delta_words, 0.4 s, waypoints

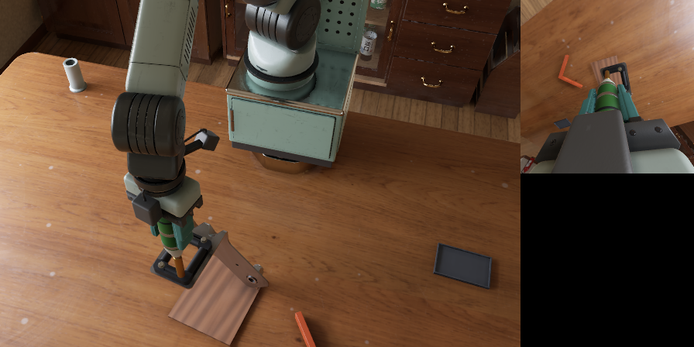R -128 674 451, 0 100 -1, -86 0 51, 38. Camera 1002, 1 77 64, 100 -1 0

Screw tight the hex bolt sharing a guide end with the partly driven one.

R right 1 up 2 tipaway 0 close 10
